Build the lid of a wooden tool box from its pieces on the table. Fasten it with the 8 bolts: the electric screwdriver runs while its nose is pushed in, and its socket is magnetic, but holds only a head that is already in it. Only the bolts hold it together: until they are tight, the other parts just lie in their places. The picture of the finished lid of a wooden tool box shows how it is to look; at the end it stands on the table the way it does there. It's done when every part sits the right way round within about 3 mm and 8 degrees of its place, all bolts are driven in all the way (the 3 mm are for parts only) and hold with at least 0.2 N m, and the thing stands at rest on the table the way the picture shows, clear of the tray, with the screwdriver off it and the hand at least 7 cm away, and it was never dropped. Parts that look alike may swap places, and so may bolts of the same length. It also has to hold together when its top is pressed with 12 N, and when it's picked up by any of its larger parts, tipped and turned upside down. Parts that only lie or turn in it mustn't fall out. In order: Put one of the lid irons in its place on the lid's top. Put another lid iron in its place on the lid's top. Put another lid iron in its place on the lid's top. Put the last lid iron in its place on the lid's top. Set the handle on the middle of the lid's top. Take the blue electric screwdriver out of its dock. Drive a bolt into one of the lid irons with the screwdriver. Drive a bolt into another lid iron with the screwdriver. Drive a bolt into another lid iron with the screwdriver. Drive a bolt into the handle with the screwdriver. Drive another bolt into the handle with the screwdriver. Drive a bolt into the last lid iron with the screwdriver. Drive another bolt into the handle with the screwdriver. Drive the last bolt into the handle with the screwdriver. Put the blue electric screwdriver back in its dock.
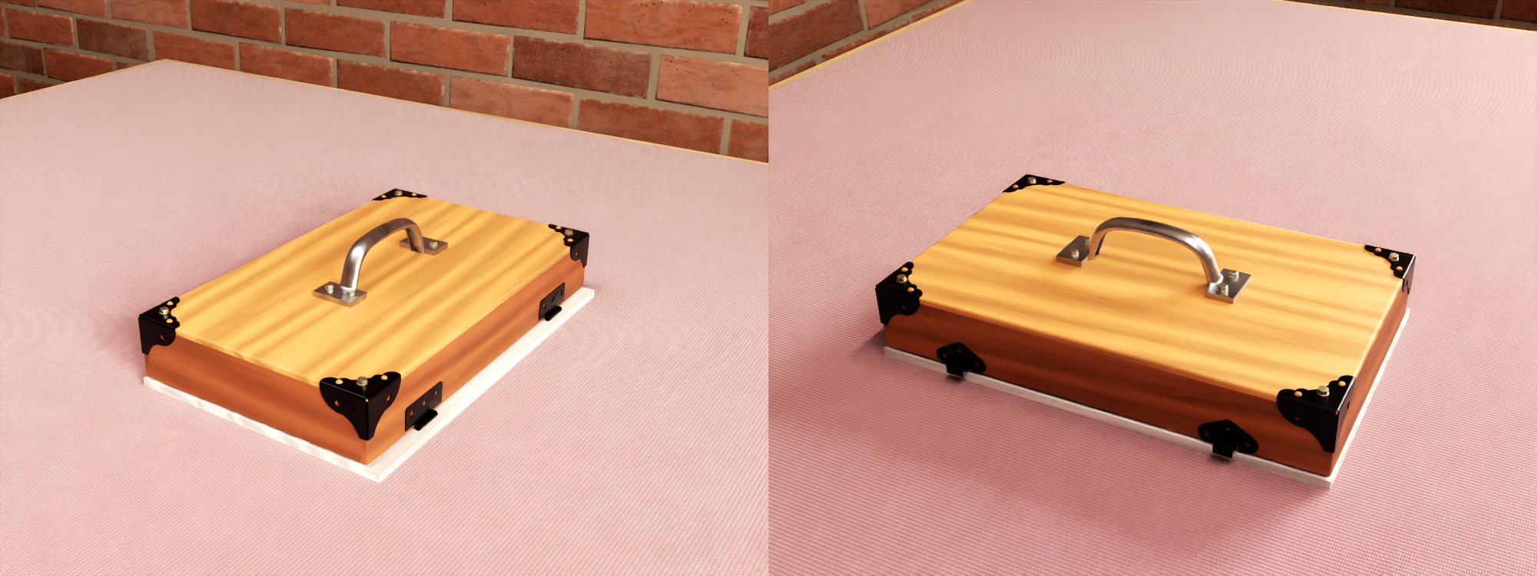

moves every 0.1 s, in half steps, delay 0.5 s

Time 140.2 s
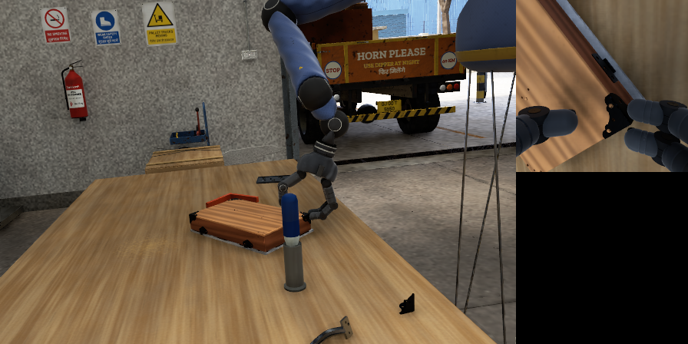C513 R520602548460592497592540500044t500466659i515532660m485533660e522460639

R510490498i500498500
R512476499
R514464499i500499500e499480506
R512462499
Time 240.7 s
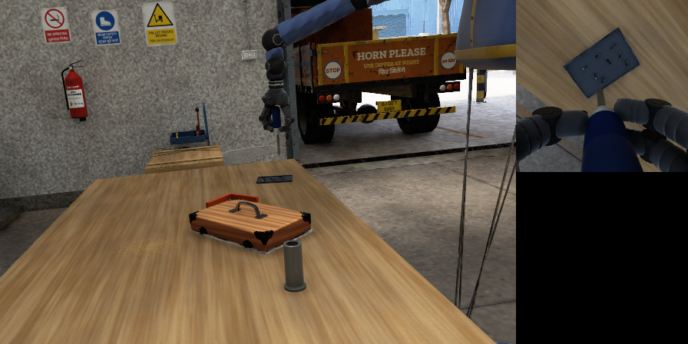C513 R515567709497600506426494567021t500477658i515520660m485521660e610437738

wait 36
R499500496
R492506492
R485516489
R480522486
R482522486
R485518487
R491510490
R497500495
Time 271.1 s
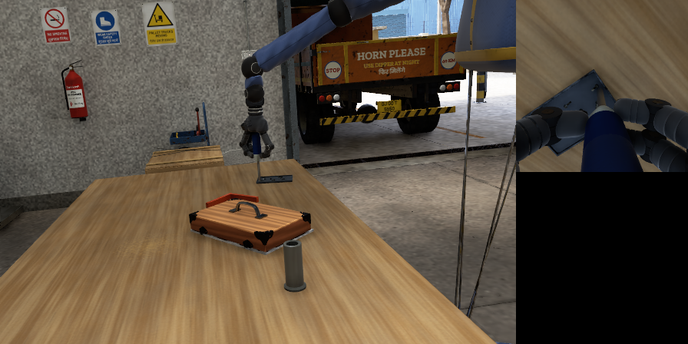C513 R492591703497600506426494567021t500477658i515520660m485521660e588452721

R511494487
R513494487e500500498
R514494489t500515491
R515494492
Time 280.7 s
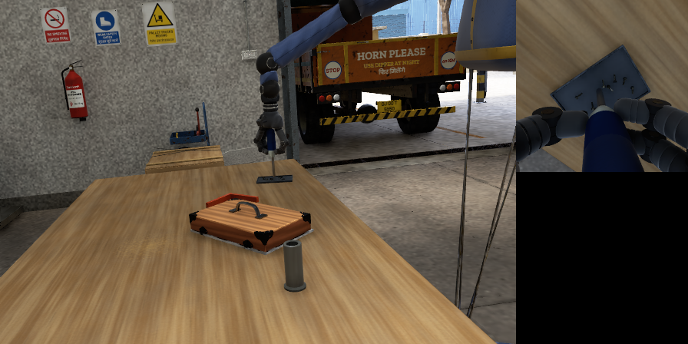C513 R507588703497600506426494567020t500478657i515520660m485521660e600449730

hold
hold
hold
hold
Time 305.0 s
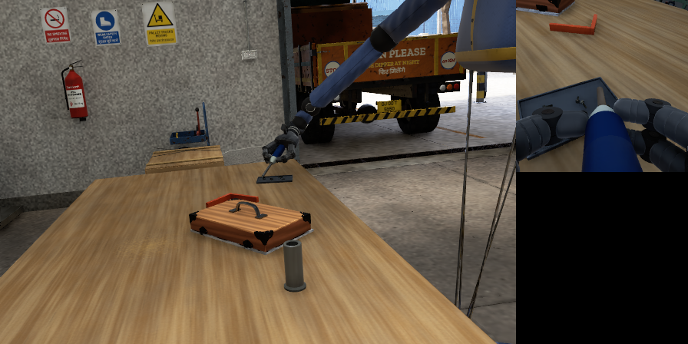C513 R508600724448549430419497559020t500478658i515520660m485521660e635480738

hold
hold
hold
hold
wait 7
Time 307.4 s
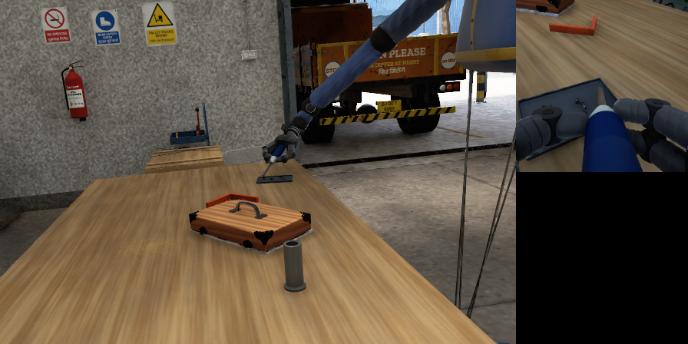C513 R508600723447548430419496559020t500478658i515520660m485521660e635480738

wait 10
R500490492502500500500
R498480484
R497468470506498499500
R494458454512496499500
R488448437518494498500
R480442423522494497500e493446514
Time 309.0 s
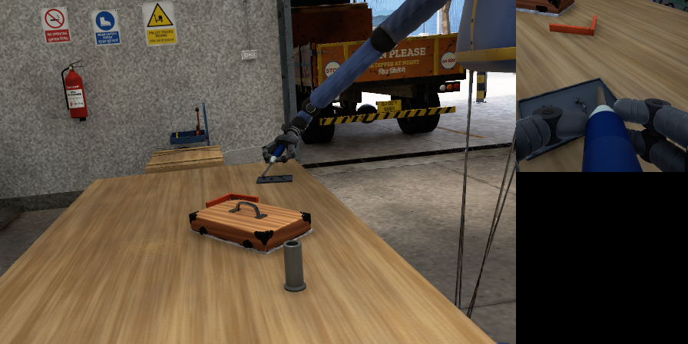C513 R508600723447548430419496559020t500478658i515520660m485521660e635480738

R480442414526492496500
R479444410530490497500
R479450408530488495500
R478452405530488495500e458468497
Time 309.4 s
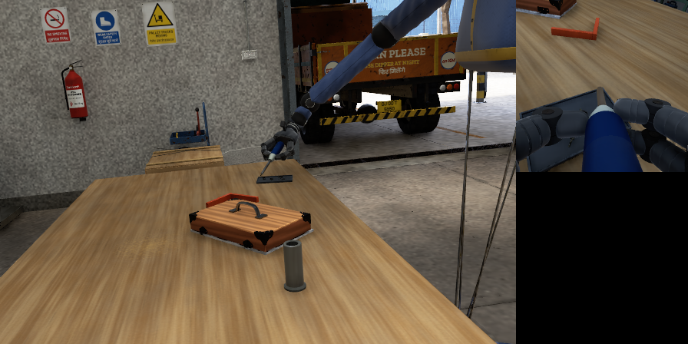C513 R507595718448551432418494557020t500478658i515520660m485521660e637475740

R475456403530488495500
R476460405529486493500
R473462402529486491500e425482476
R473464400527486492500
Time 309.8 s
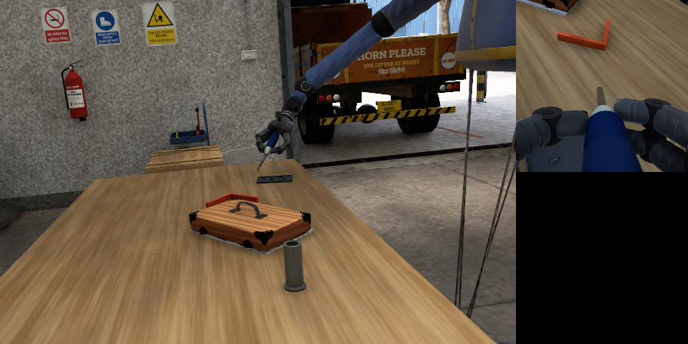C513 R502585700452564440415485551020t500478658i515520660m485521660e637464744

R473466400527486492500e407484464
R472470398529486491500
R470470396527486492500e391482445
R472474396526484490500
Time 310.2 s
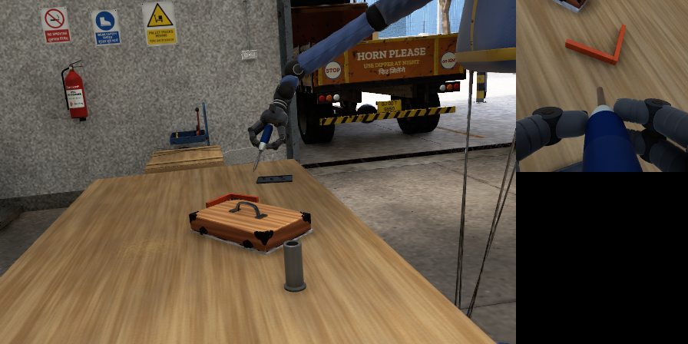C513 R497577681459577451411478540020t500478658i515520660m485521660e628458742

R474476395526484490500
R474482395526484488500e378482415
R471482394526484488500
R472484396526484488500e376478391
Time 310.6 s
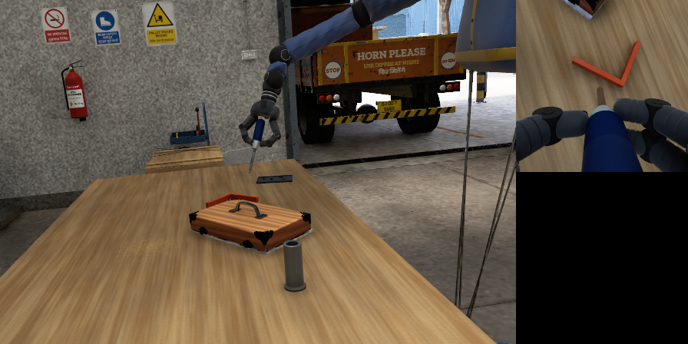C513 R491571660468588464406476526020t500478658i515520660m485521660e610454735

R472488398524486486500
R473490400524486486500
R474496403520488487500i500489495e405488374
R475502411516490490500
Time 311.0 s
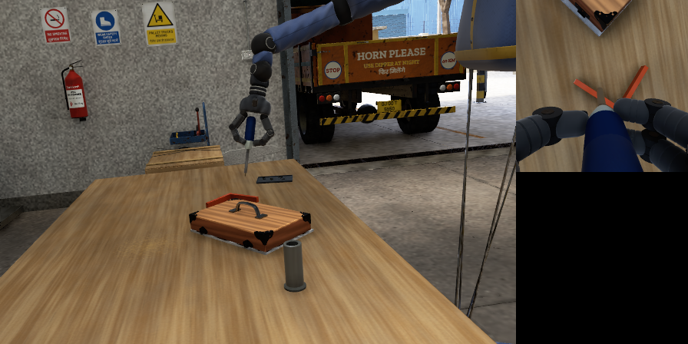C513 R485567639478595478403479510020t500478658i515520660m485521660e586450720

R483508426513492493500
R491514443509494496500
R496512464
R499510478
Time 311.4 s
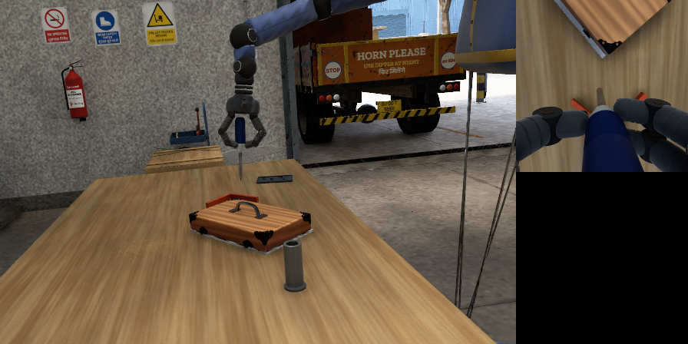C513 R479565618488599494401488496020t500478658i515520660m485521660e562446697

R502506489500500500500
R503502493
hold
hold
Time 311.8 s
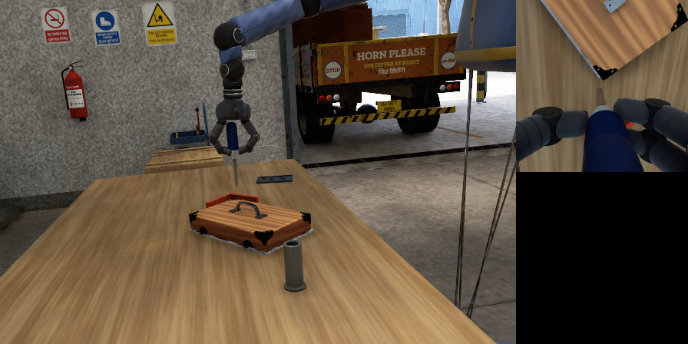C513 R475567603494600503401494488020t500478658i515520660m485521660e549446676

R501496498
hold
hold
hold
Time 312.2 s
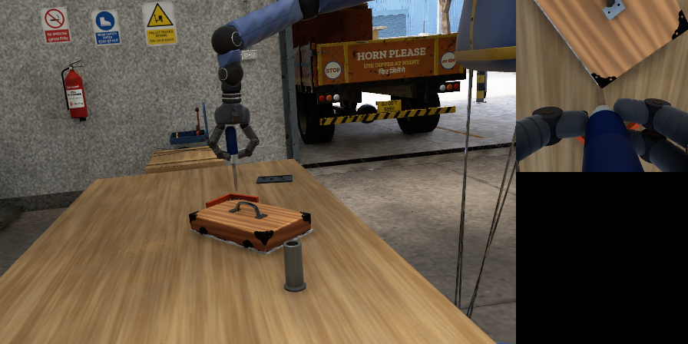C513 R475570600494600503401495488020t500478658i515520660m485521660e548447673

hold
hold
hold
hold
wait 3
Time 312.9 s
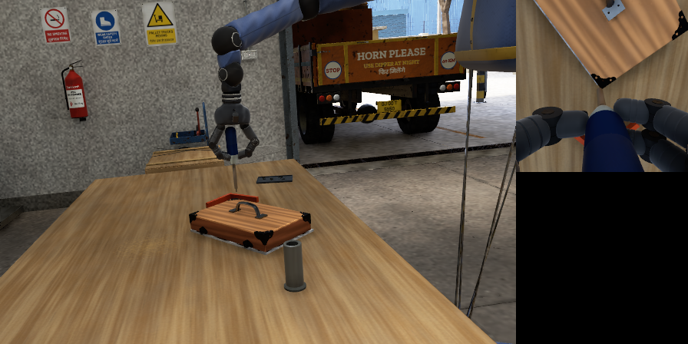C513 R475570600494600503401495488020t500478658i515520660m485521660e548448673

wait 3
R501498496
R499502494498500500500
R496506493496500501500e499506496
R496510491497500503500
R498510492
R501508496
R500502498
hold
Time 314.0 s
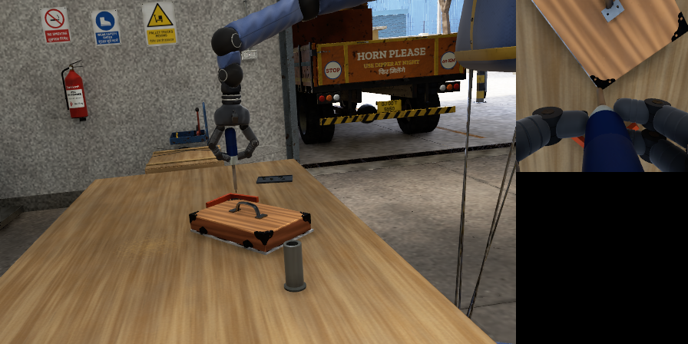C513 R474571600494600502401494488020t500478658i515520660m485521660e548448673

hold
hold
hold
hold
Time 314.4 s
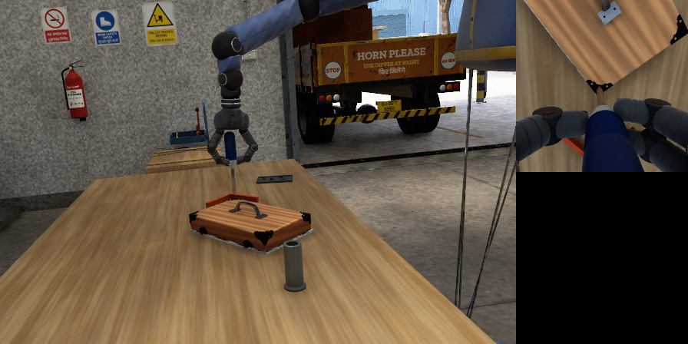C513 R473574599493600501401493488020t500478658i515520660m485521660e548449672

hold
hold
hold
hold
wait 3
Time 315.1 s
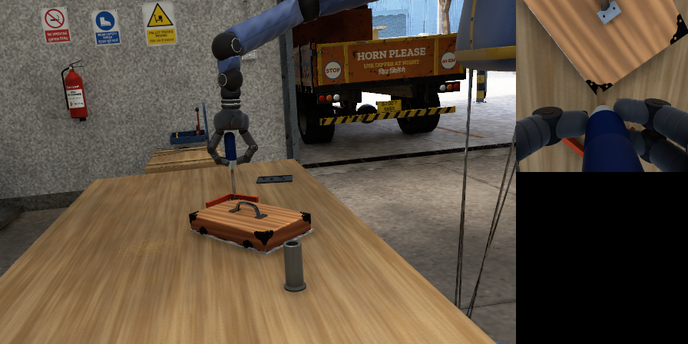C513 R473574599493600501401493488020t500478658i515520660m485521660e548450672

hold
hold
R503496497
R503500497
R503502495
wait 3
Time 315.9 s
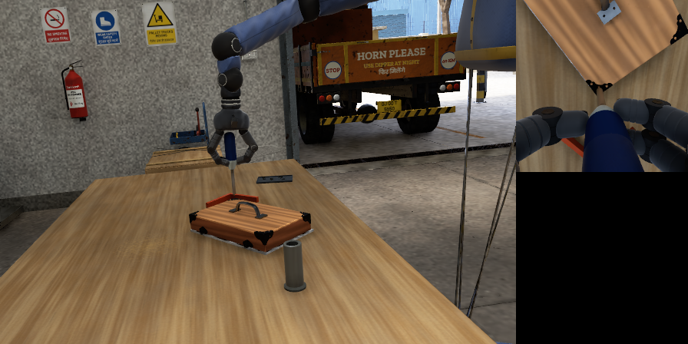C513 R473574599493600501401493488020t500478658i515520660m485521660e548450672

hold
hold
Rt500514493
hold
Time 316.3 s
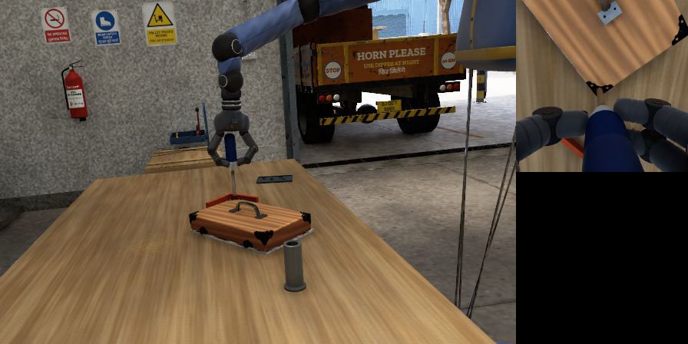C513 R473575598493600501401493488020t500478658i515520660m485521660e548450672

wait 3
R502496500
hold
R502498500
hold
hold
R503496495
hold
Ri500488494
R504496499
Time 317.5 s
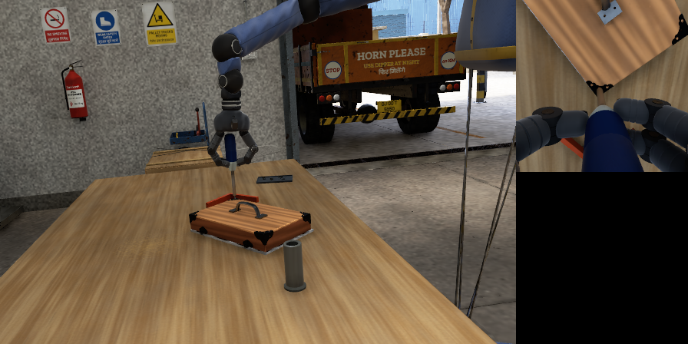C513 R473575599493600501401493488020t500478658i515520660m485521660e548451672

R504498499
R502498500
hold
R500496500
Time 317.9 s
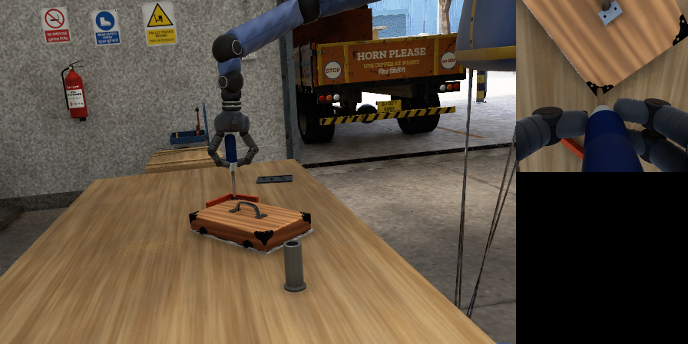C513 R474576598493600501401493488020t500478658i515520660m485521660e548451672

hold
R500498498
hold
R501496496
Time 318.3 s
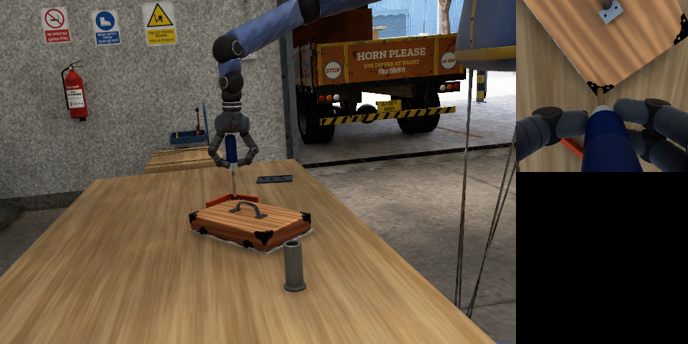C513 R474576599493600501401493488020t500478658i515519660m485521660e548451672

R501496496
R503498495
R505498495
R505496497
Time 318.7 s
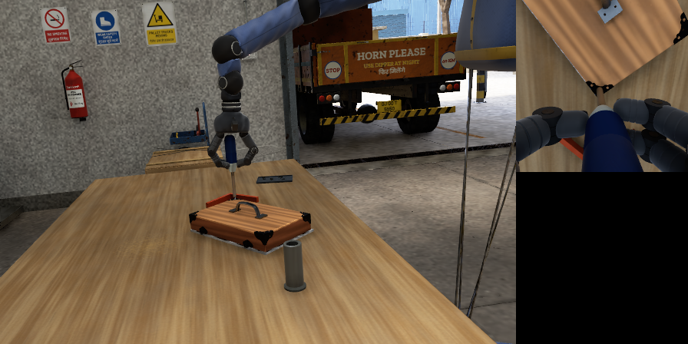C513 R473576599493600501401493488020t500478658i515519660m485521660e548451672

R506496499
hold
R502496501
R500496502
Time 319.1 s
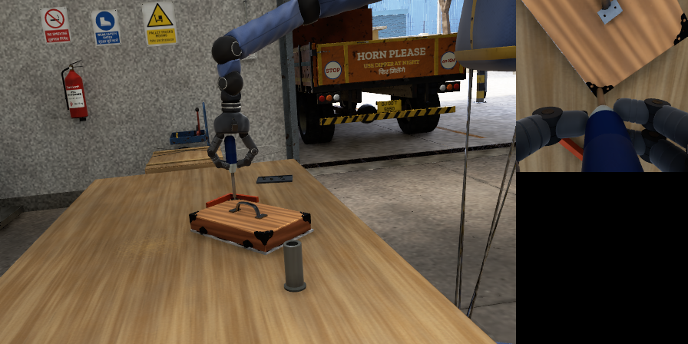C513 R473577598493600501401493488020t500478658i515519660m485521660e548452672

R500498502
R500498498
R498498499
R499498496
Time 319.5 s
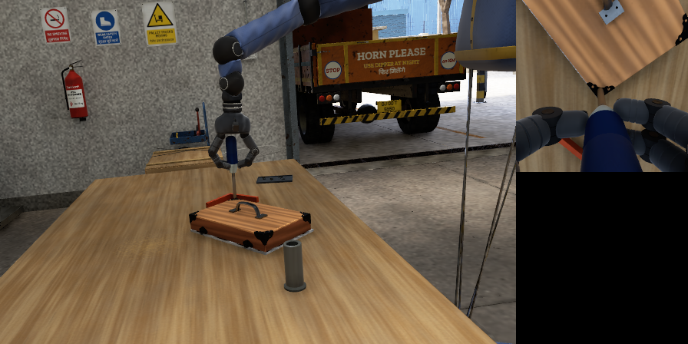C513 R474577598493600501401493488020t500478658i515519660m485521660e548452672

R499496494
R501496496
R505496497
hold
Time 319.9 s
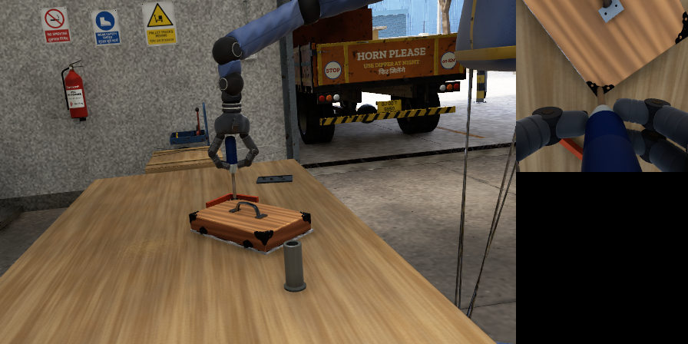C513 R473577599493600501401493488020t500478658i515519659m485521660e548452672

hold
hold
hold
hold
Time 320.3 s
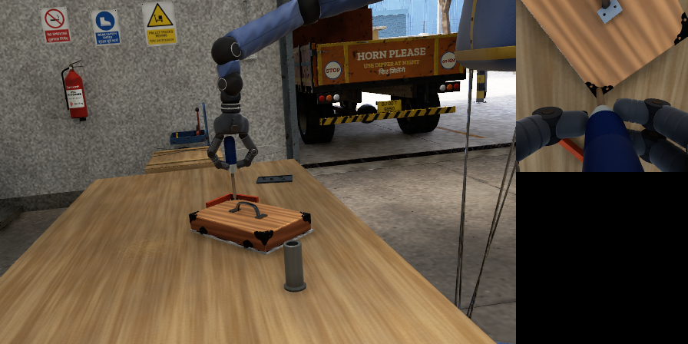C513 R473577599493600501401493488020t500478657i515519659m485521660e548452671

hold
R502498500
R502500500
R501502498
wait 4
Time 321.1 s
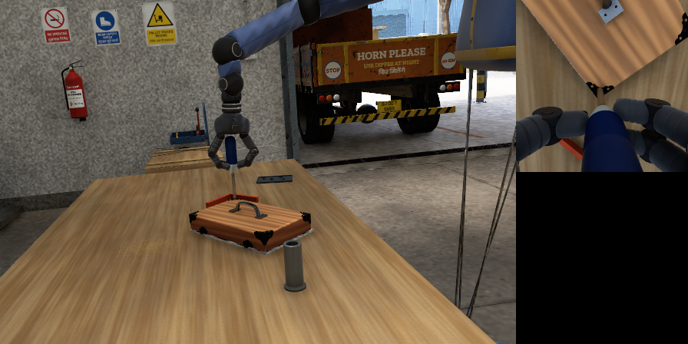C513 R473577599493600501401493488020t500478658i515519659m485521660e548452672

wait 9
R504502499
R504504499
R501506498
R501508498i500489495
hold
hold
hold
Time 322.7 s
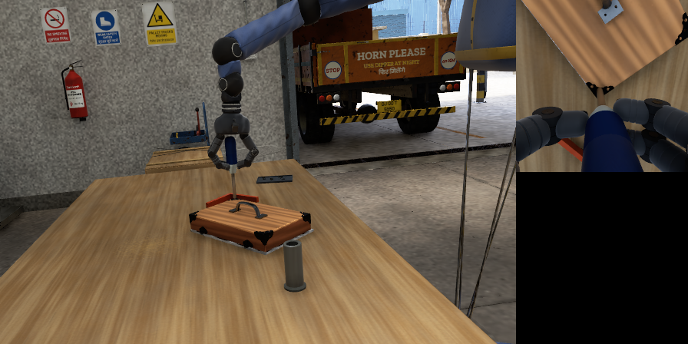C513 R473578599493600501401493488020t500478657i515519659m485521659e548452672

hold
hold
hold
hold
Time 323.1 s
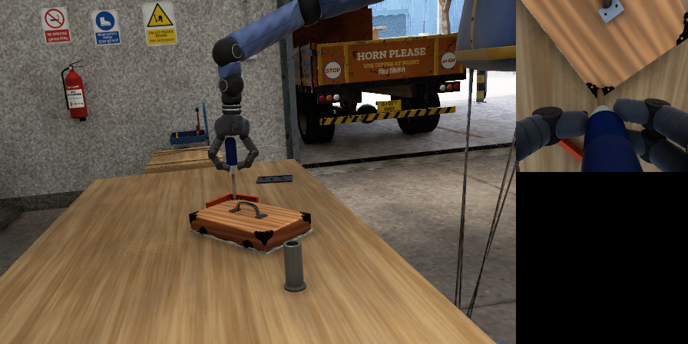C513 R473578598493600501401493488020t500478657i515519659m485521659e548453671

hold
hold
R501504498
hold
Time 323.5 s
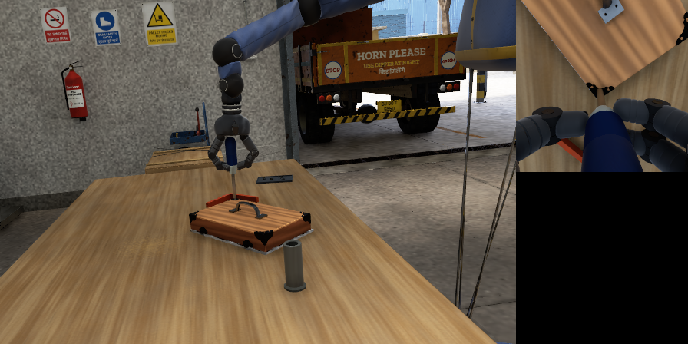C513 R473578598493600501401493488020t500478657i515519659m485521659e548453671

hold
hold
R504504499
hold
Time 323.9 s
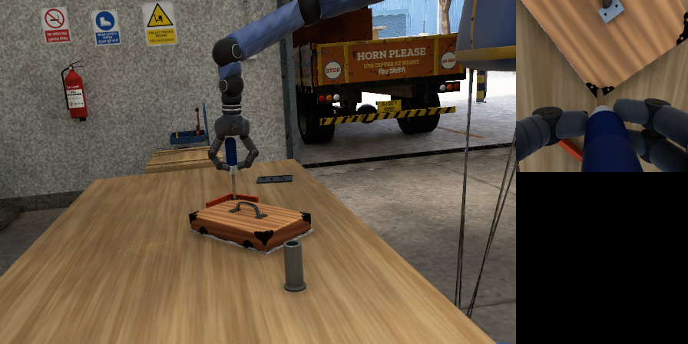C513 R473578598493600501401493488020t500478657i515519659m485521659e548453671

hold
R501504498
hold
R503504497
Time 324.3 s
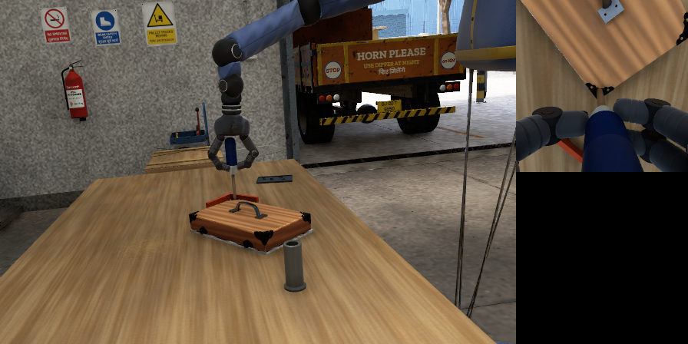C513 R473578598493600501401493488020t500478657i515519659m485521659e548453671

hold
hold
hold
hold
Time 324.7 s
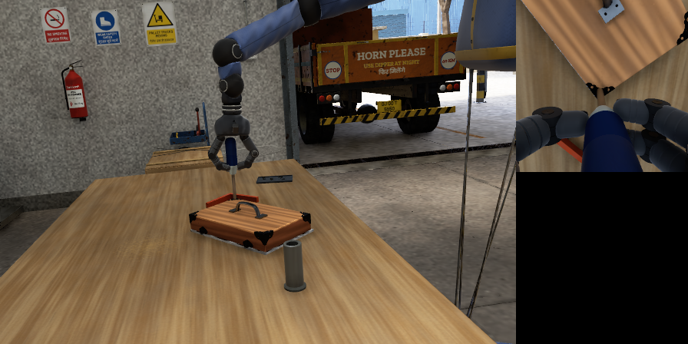C513 R473579599493600501401493488020t500478657i515519659m485521659e548453671

R502504500
hold
hold
R501504498
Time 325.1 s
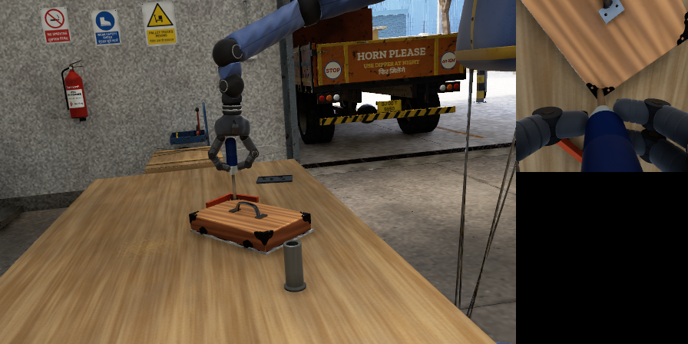C513 R474579598493600501401493488020t500478657i515519659m485521659e548453671

hold
hold
hold
hold
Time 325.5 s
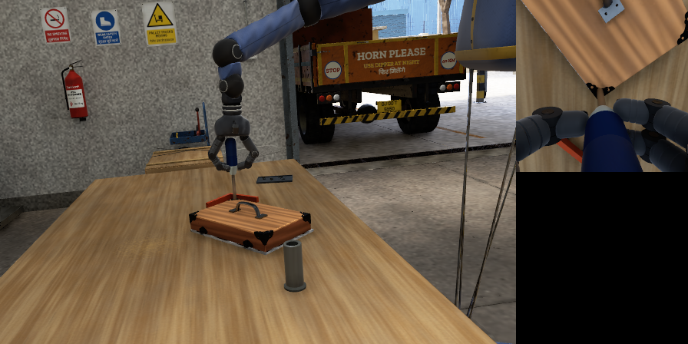C513 R473579599493600501401493488020t500478657i515519659m485521659e548453671

hold
R501504498
hold
R503504497
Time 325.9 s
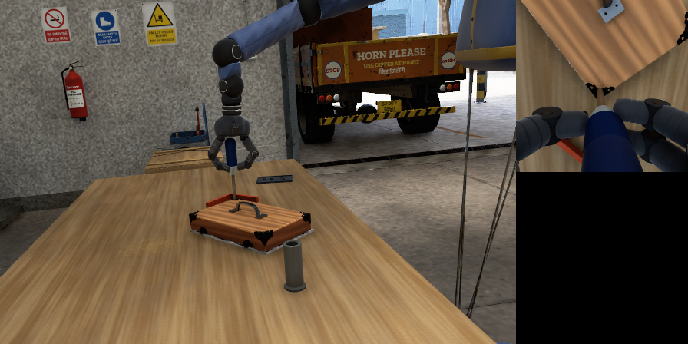C513 R473579599493600501401493488020t500478657i515519659m485521659e548453671

hold
Rm500486493
hold
hold
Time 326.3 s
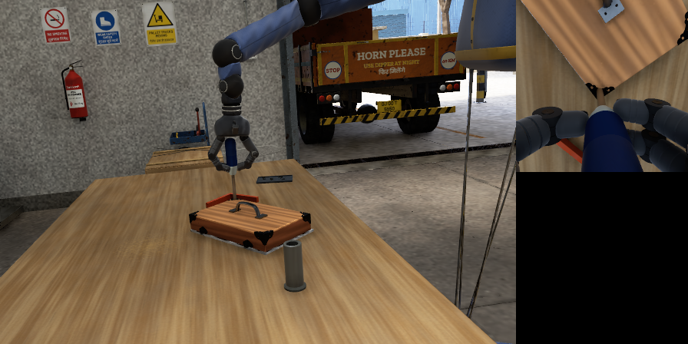C513 R473579599493600501401493488020t500478657i515519659m485521659e548453671

R502504500
hold
Rm500485493
hold
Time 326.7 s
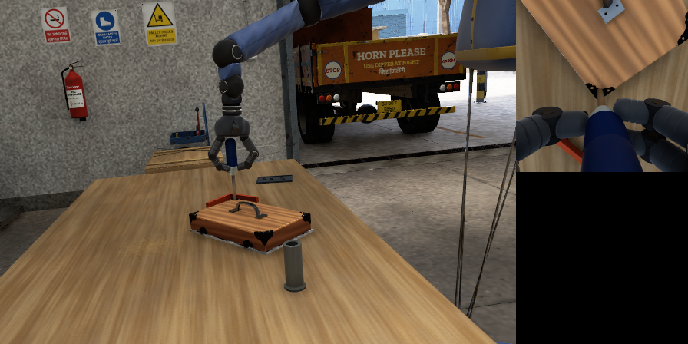C513 R473579598493600501401493488020t500478657i515519659m485521659e548453671

hold
Ri500490496
hold
hold
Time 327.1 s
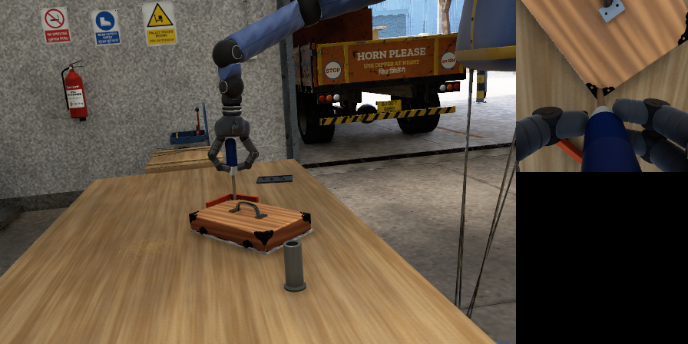C513 R473579599493600501401493487020t500478657i515519659m485521659e548453671

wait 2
R503502497
R503500497
R501496498t500515493
R502494500
R505494505493500504500
R511496514483500508500
R516498523475500514500
R518500527469500517500
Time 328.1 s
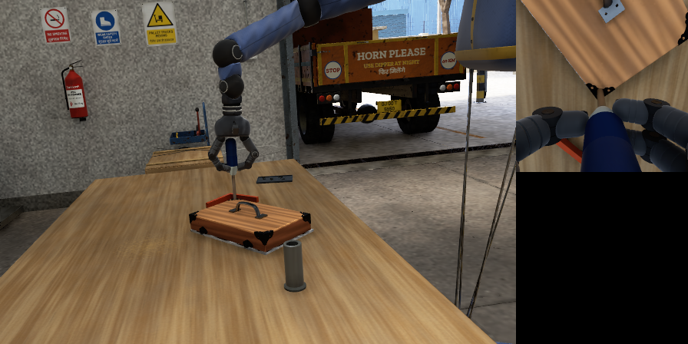C513 R474579598493600501401493488020t500478657i515519659m485521659e548453671

R519504530467500518500e582532606
R518506527467500518500
R515502521473500515500
R512496516480500511500
